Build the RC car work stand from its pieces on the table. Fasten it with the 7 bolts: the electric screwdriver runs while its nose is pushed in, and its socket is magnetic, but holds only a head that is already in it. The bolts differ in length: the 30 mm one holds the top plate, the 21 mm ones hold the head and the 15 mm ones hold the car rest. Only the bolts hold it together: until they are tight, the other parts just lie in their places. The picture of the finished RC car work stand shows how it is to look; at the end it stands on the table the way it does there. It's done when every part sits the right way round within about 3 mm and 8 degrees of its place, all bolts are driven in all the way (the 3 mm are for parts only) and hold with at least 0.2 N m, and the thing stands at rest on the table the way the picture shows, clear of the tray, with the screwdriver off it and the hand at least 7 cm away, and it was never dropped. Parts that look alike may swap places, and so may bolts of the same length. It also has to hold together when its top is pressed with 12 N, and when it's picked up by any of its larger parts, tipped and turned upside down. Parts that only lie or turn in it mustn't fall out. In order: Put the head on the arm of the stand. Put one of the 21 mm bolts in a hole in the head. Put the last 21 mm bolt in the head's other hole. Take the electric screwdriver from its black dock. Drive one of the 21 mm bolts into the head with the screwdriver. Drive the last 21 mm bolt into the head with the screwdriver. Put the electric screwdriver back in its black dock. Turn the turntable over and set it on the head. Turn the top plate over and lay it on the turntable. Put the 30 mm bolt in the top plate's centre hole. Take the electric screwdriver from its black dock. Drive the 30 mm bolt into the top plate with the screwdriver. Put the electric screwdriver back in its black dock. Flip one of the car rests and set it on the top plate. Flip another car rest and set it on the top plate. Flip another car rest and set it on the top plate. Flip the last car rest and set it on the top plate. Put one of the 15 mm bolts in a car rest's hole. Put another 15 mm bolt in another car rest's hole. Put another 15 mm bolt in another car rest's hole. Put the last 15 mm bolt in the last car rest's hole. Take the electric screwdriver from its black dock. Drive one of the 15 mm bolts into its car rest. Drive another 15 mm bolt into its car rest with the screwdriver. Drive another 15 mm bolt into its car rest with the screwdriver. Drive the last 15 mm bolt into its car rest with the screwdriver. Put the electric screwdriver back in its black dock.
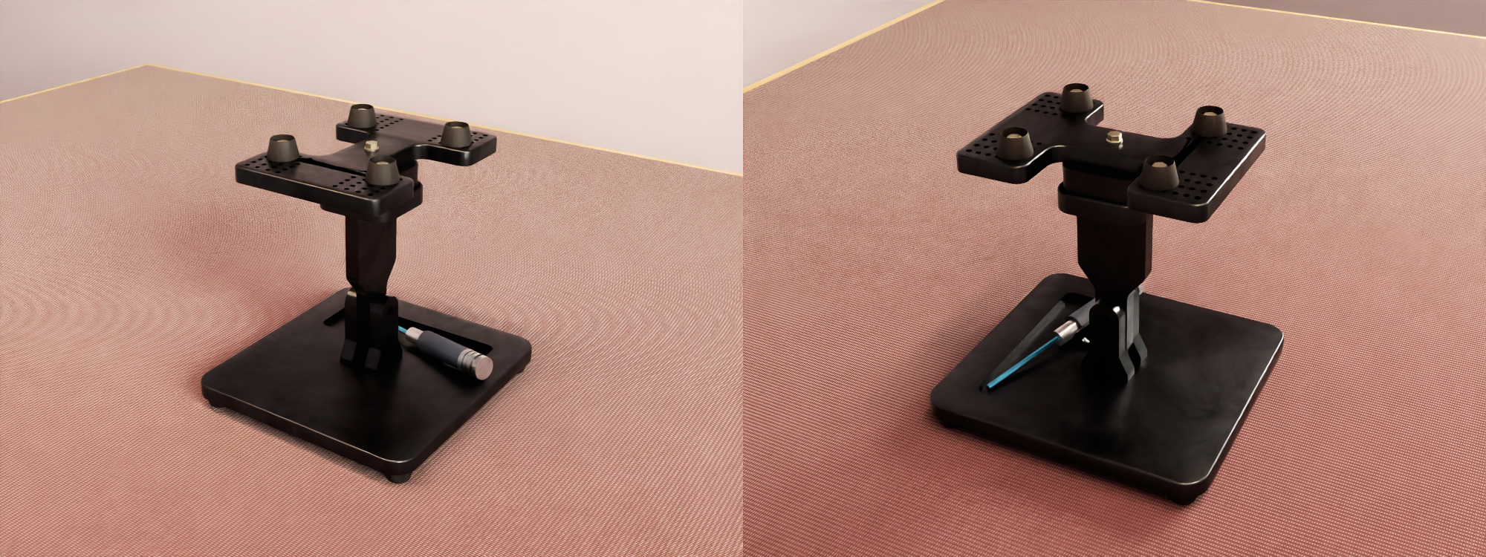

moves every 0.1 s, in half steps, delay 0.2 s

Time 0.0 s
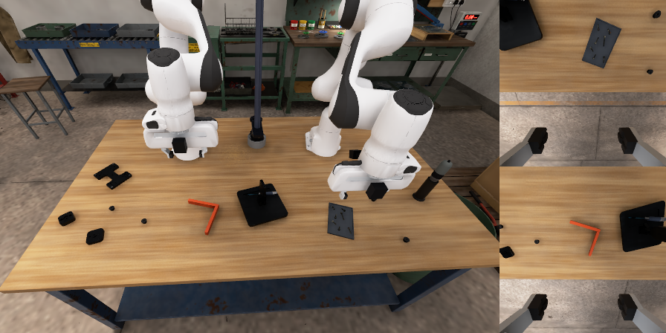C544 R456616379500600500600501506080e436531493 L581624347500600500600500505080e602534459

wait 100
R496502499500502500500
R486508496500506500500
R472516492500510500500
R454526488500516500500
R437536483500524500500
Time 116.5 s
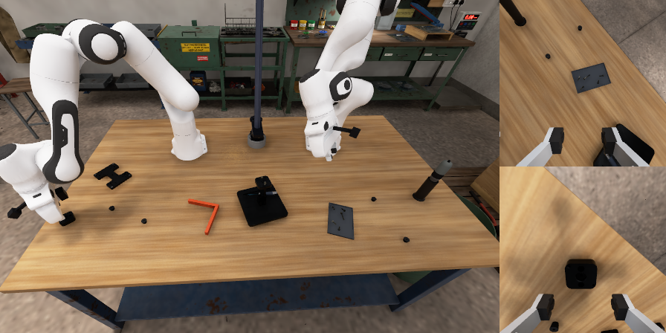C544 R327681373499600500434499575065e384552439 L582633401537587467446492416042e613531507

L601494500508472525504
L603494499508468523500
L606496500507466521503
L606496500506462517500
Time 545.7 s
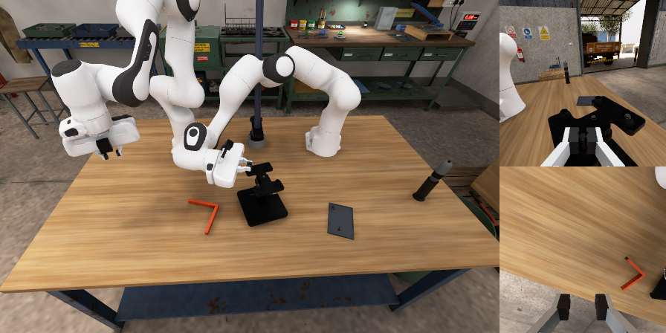C544 R391627391499600500588501547028e434530493 L506643398598498480481507402008e529588476

L500502500
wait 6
L500502500
hold
hold
hold
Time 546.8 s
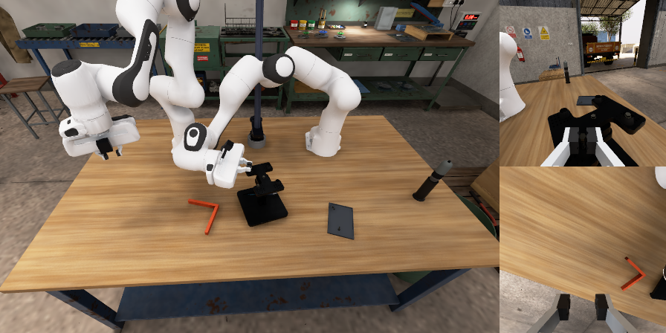C544 R391627391499600500588501547028e434530493 L506644398598498480481507402008e529588475

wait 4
Le513484462
L500500500500500500507
hold
hold
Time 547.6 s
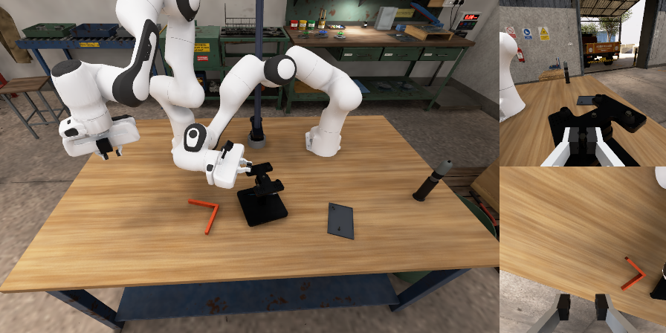C544 R391627391499600500588501547028e434530493 L507644398598498480481507402008e529587473

hold
L499498498
L497492499
L492486503
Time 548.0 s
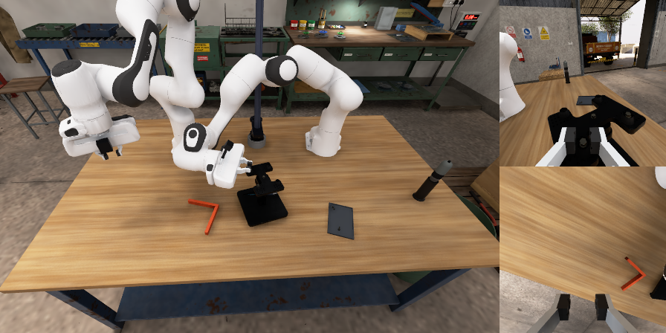C544 R391627391499600500588501547028e434530493 L506644398598498480481507402015e530586471

L482480504
L470478506
L458480508
L453486510
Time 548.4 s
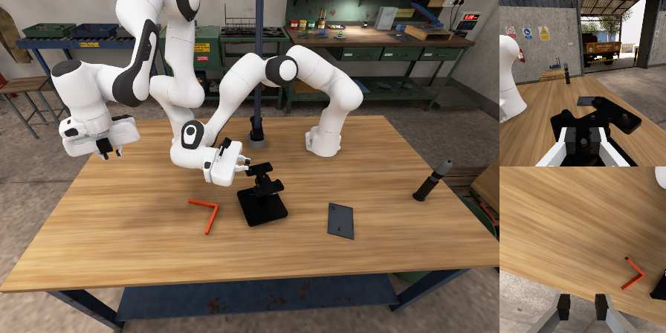C544 R390627391499600500588501547028e434530493 L504641398598498480481507402015e530586471

L463492508
L476496504
L490498501
hold
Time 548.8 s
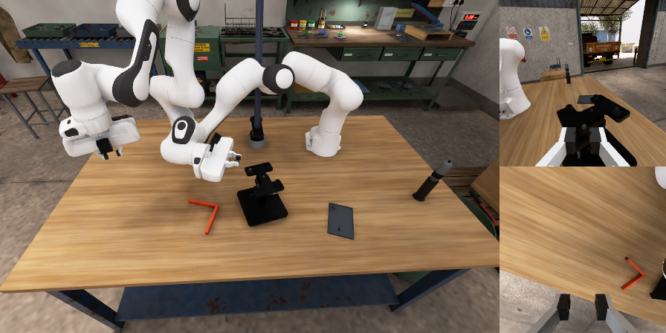C544 R391627391499600500588501547028e434530493 L495638400598499480480507402015e528593470

hold
hold
hold
hold
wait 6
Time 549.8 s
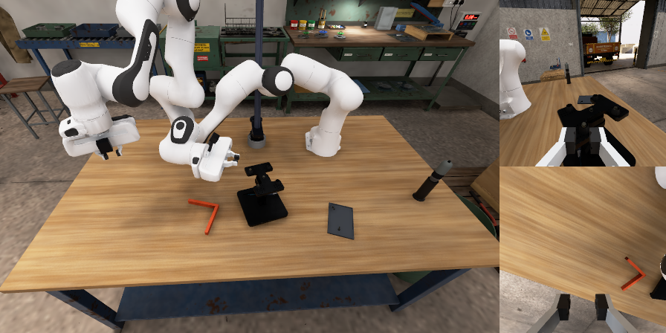C544 R390627391499600500588501547028e434530493 L495638400598498480481507402015e528595469

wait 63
L501496497503500501500
L502488493507498502500
L509478482519496506500
L520470470532494513500
L535466459546492518500
L549472452559490525500
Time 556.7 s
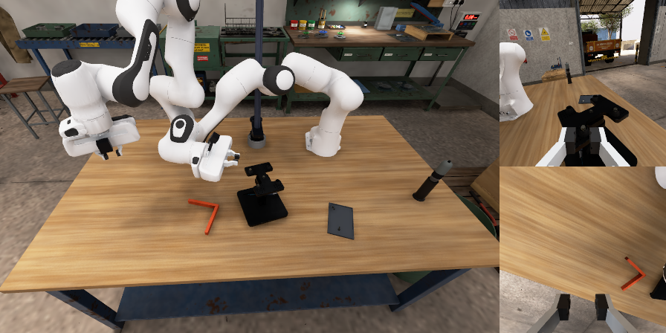C544 R391627391499600500588501547028e434530493 L495636399598501482482513403015e529593468

L562480452566490533500
L569488456566494539500
L571498466565498543500
L571504474562500547500e572412476
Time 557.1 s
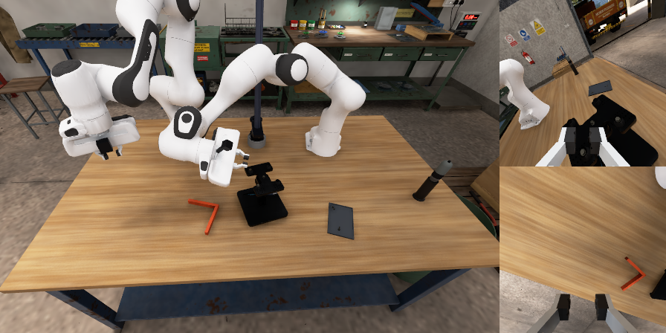C544 R390627391499600500588501547028e434530493 L505630389597523493483548414015e536578460

L570506483558502552500
L568508490553504556500
L568510494546508561500
L565516499538510563500
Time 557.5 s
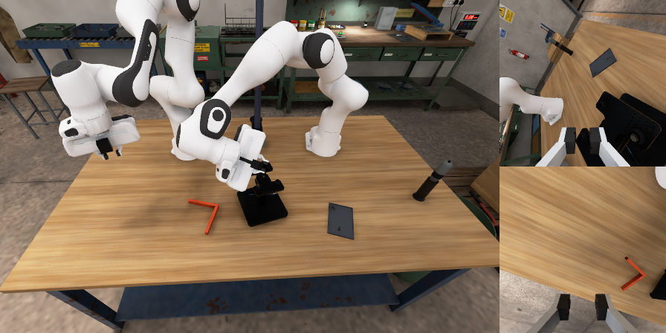C544 R390627391499600500588501547028e433530493 L520631383585552511462573444015e551559455

L568518502531512566500
L573524503522514566500
L577530502513514565500
L580538499504512562500
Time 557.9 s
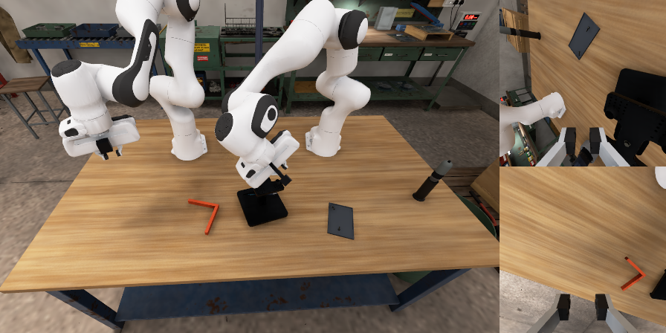C544 R390627391499600500588501547028e433530493 L532634383561576524432565467015e571544455

L581544496497510554500
L583548495489508544500
L583554495486506534500
L583556495484502527500
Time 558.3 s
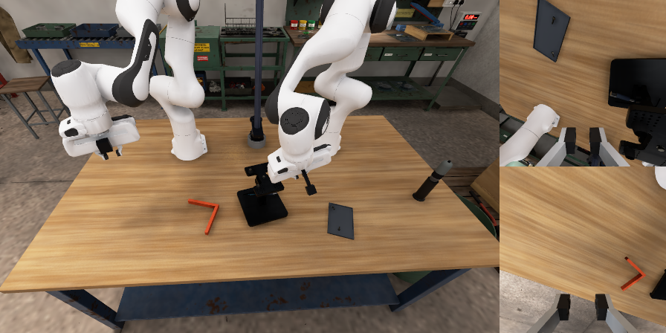C544 R390627391499600500588501547028e433530493 L550642383521594526405526481015e589534462

L580560499484500520500
L578562501484500514500
L577564502484498510500
L573568503485496507500
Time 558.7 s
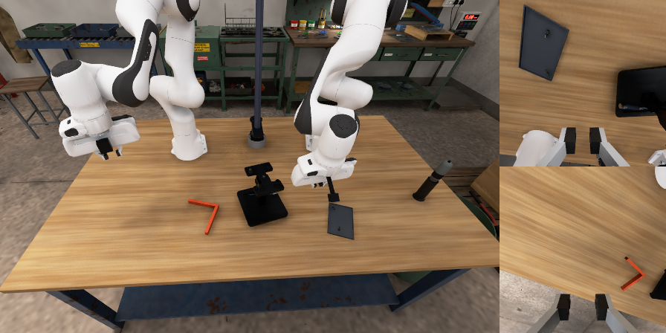C544 R391627391499600500588501547028e433530493 L567653382501599516401504483015e597532465

L570572506487496504500
L564578508489496504500
L553576507490498501500e468526448
L540572507491498499500
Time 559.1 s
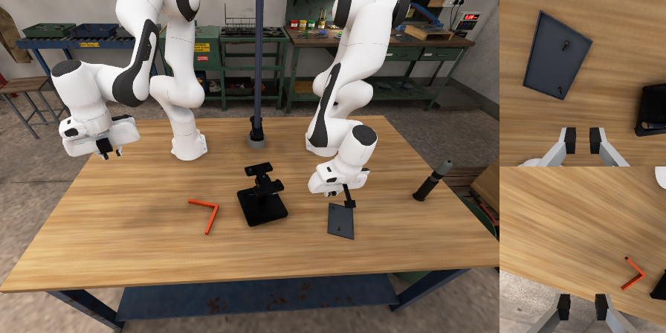C544 R391627391499600500588501547028e433530493 L582667383494600505402495482015e597533461

L527556506
L516540503497498499500
L506520500
hold
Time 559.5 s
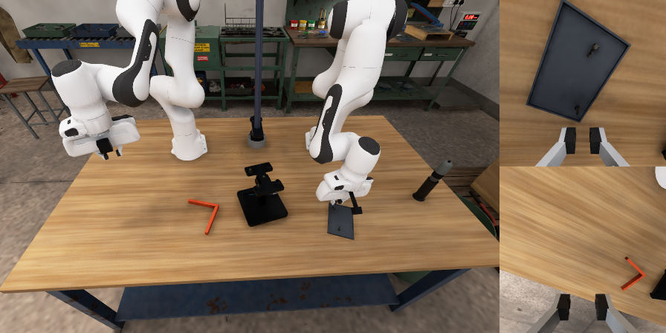C544 R391627391499600500588501547028e434530493 L592681385493600499402493481015e592539450

L500502500
hold
hold
hold
hold
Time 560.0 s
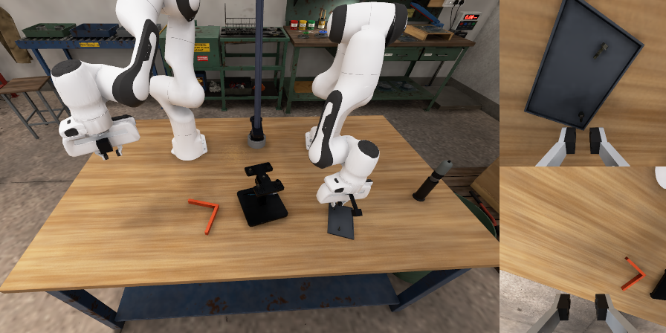C544 R390627391499600500588501547028e434530493 L593684385493600499402493481015e592540448

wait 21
L500502500
L499508498
L499518498
L499528498500502500500
L500532500
L500526500500502500500
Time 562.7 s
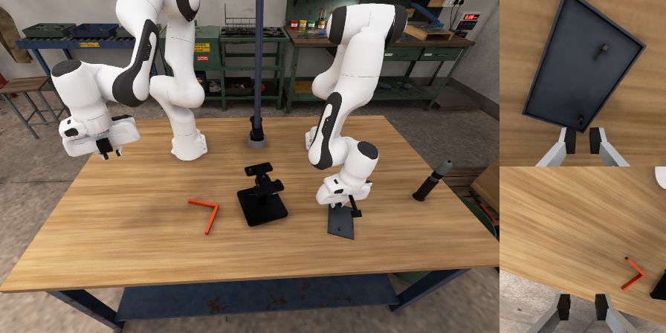C544 R391627391499600500588501547028e434530493 L592686384493600499402493481015e591541446

L500518500
L500510500
L500506500
L502504499e510502492
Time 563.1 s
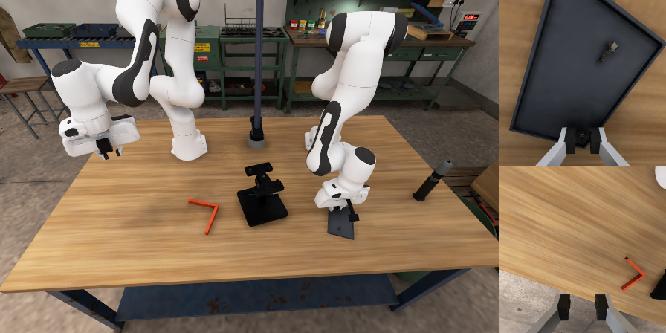C544 R391627391499600500588501547028e434530493 L592691384493600499402493482015e591545441

L502504499
L500502500
hold
L498502501500500500496
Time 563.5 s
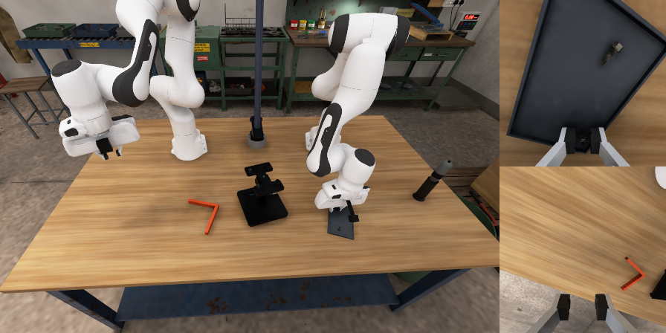C544 R390627391499600500588501547028e433530493 L593692384493600499402493482015e592546439

hold
L500500500500500500496
L503502501500500500497
hold
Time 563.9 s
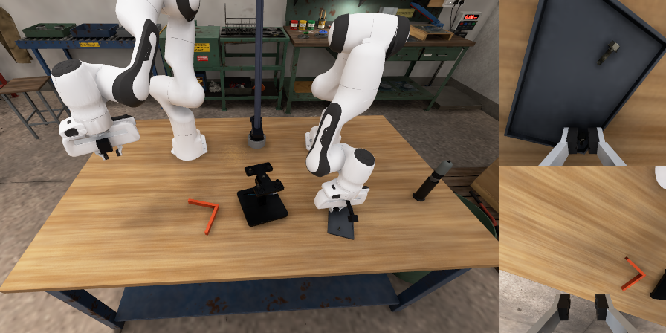C544 R391627391499600500588501547028e433530493 L592692384493600499402493482011e592546439

L500502500500500500497
hold
hold
hold
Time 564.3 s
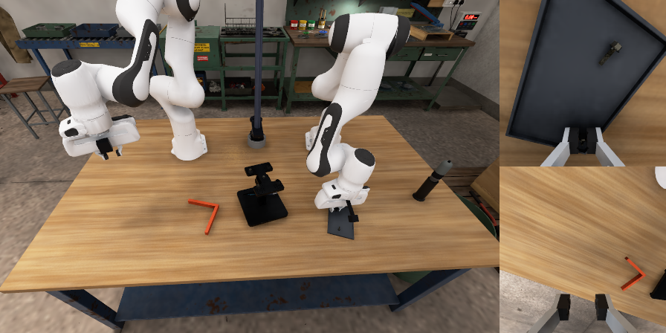C544 R391627391499600500588501547028e433530493 L592692384493600499402493482008e592546439

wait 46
L500498500
L500494500
L497482499503498501500
L496468499504492501500
L490454495509480501500
L482446496516464503500
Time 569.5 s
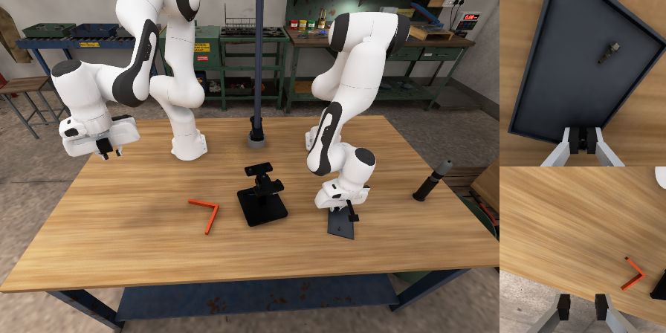C544 R391627391499600500588501547028e433530493 L592691384493600500402493481008e592545441

L475442494526448502500
L469442489534436499500
L464446487539428497500
L462448487542426494500
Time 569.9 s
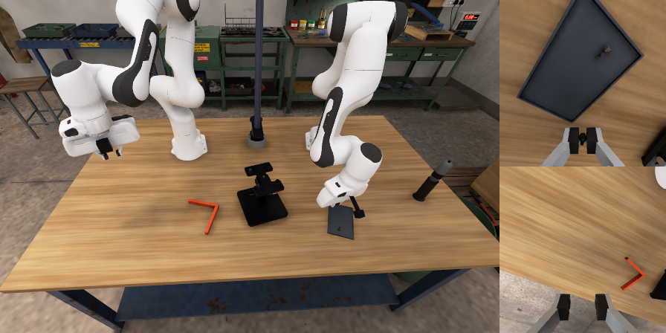C544 R390627391499600500588501547028e433530493 L589680383491599509410495457008e592539450

L458450487543426490500
L455452486544428485500e480512486
L455454486546430480500
L453456486547432478500
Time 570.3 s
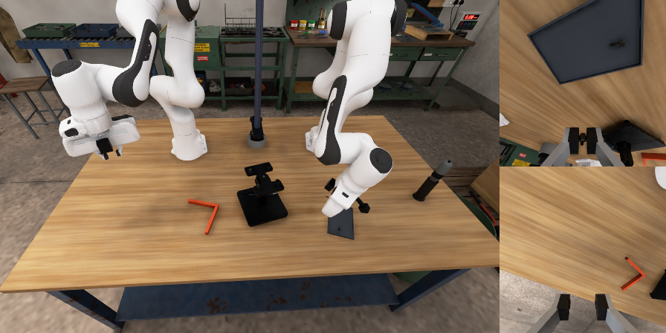C544 R391627391499600500588501547028e434530493 L581669381485594530445517418008e592538451

L453456484548434473500
L453456484549436471500
L453458484550440466500
L451460485550442462500
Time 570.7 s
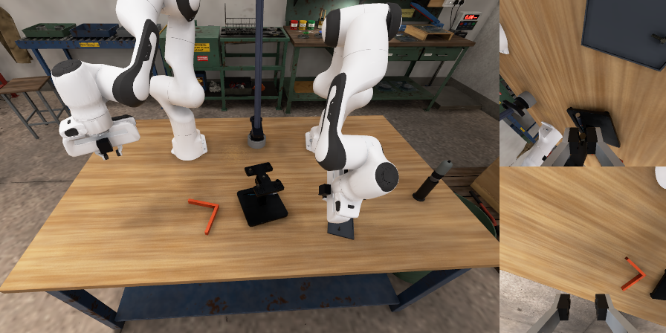C544 R391627391499600500588501547028e434530493 L572660378479584551496551414008e587542446

L447462488552446459500
L447462488553448457500e469548458
L446462489554452454500
L444462489555458450500
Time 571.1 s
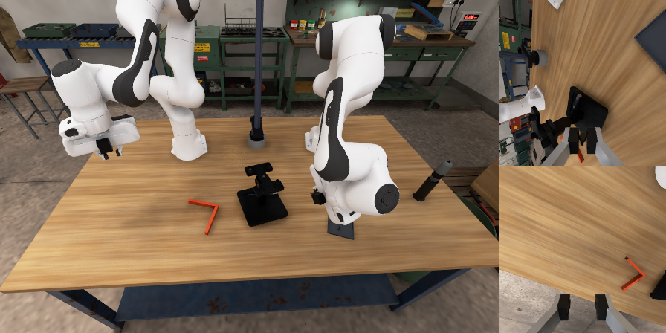C544 R391627391499600500588501547028e434530493 L562651375475568568546571446008e582549438

L444466489556462447500
L441468493556464445500
L440474497556468445500
L439480501555472444500
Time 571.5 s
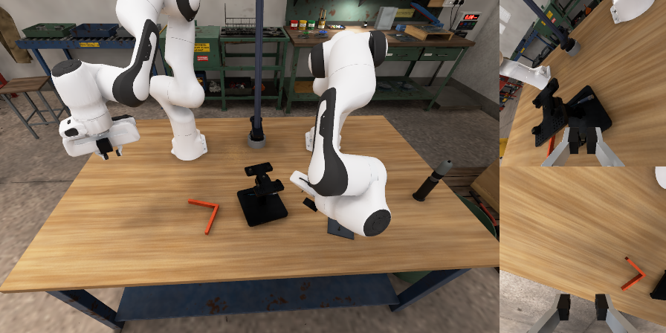C544 R391627391499600500588501547028e434530493 L550642373472549582581558493008e577559430

L446492508552478449500
L451500512545484458500
L463506515532488470500e485534488
L475510513520494483500
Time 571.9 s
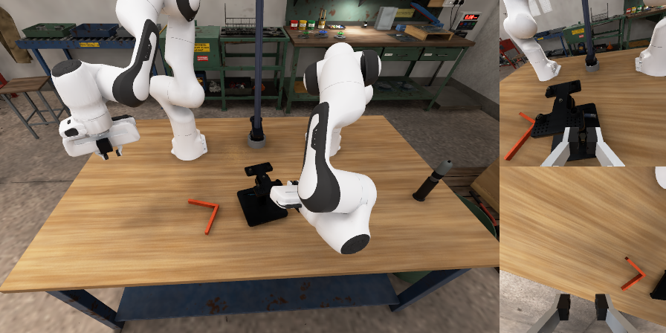C544 R391627391499600500588501547028e434530493 L538638373470529591595515526008e574570424

L488508508510496492500
L495506504
hold
hold
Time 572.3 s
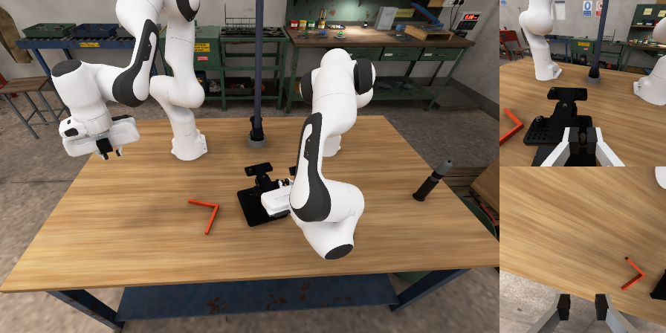C544 R391627391499600500588501547028e434530493 L533639376470519593595495532008e571575422

hold
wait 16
L499500503
L498502507
L495504516
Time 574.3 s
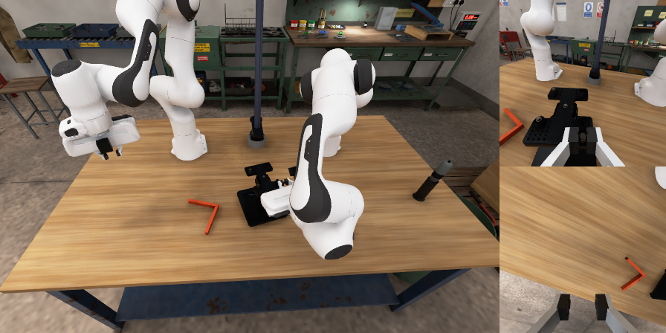C544 R390627391499600500588501547028e433530493 L533639376469518593594495533008e571575422

L492504526
L487504532
L490508533
L492510526
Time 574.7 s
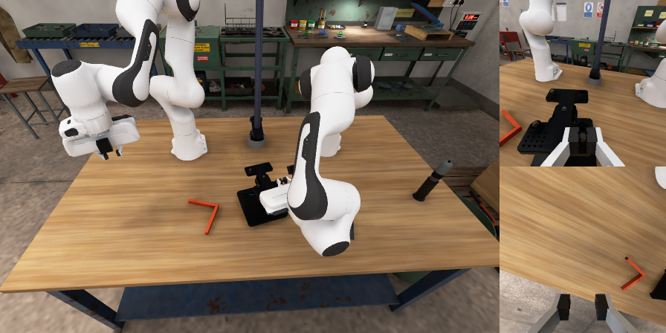C544 R391627391499600500588501547028e433530493 L531640379469518593594495533008e570573424

L495512516
L496512508
L497510503
hold
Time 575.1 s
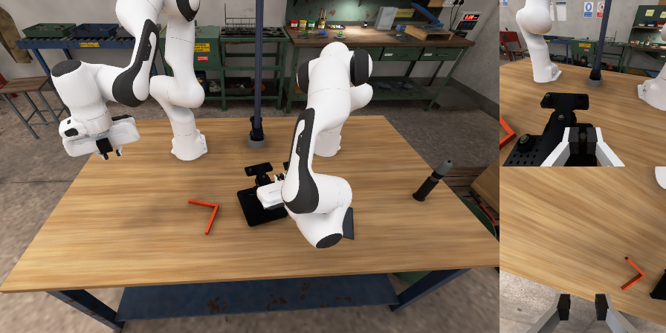C544 R391627391499600500588501547028e434530493 L530642385469518593594495533008e569569427

L500502500
hold
hold
hold
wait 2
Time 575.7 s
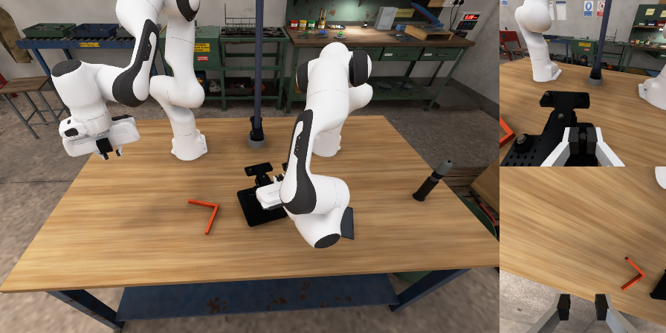C544 R390627391499600500588501547028e433530493 L529643385469518593594495533008e568570427

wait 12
L501502502499500498500
L501502502497500499500
L501502502
L502502499
L502504499
L500506500
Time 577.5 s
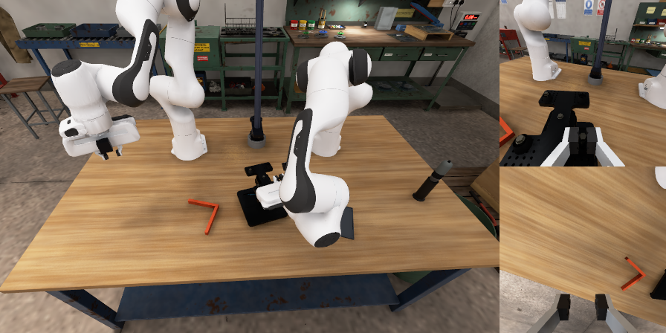C544 R391627391499600500588501547028e433530493 L530644385469519593594495533008e568569427

hold
L500504500
hold
hold
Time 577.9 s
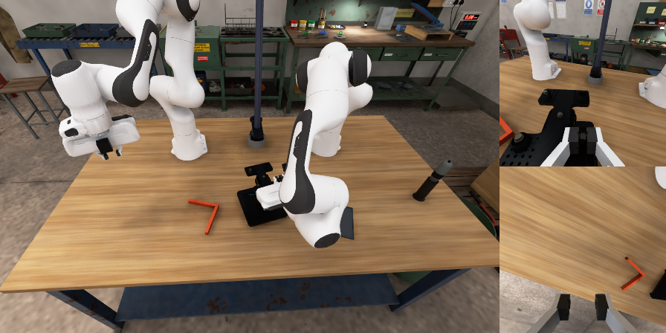C544 R391627391499600500588501547028e433530493 L530644385469519593594495533008e568570427

hold
hold
L500500500500500500507
hold
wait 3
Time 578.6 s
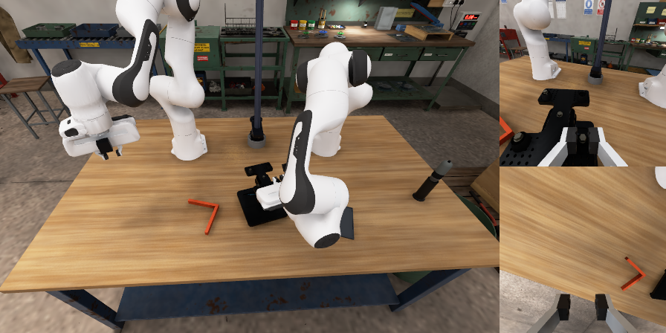C544 R391627391499600500588501547028e433530493 L530645385469519593594495533015e568570427

L499496498
L501492497
L504484492
L506478485
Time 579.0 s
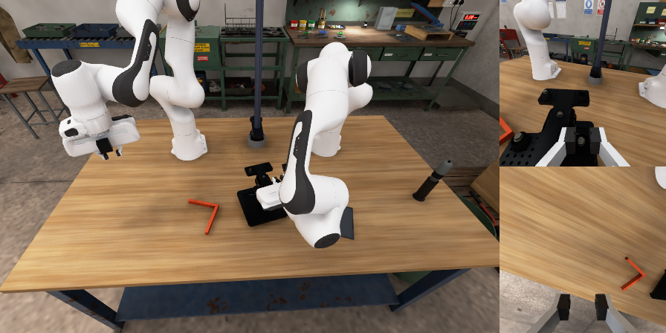C544 R391627391499600500588501547028e433530493 L530644385469519593594494533015e568570427

L508478472
L511482465
L512490466
L508494474
